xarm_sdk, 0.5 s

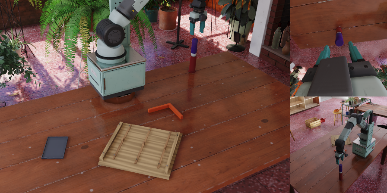R -30 541 270, 1 0 -100, 5 -100 0, 62. Camera 1553 -698 1068, -73 42 -54, 48 88 2
arm.set_servo_cartesian([-30.1, 541.0, 269.7, 180.0, -0.6, 3.1])
arm.set_gripper_position(561)

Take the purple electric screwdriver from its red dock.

arm.set_servo_cartesian([-33.1, 543.5, 262.2, 180.0, -0.6, 3.6])
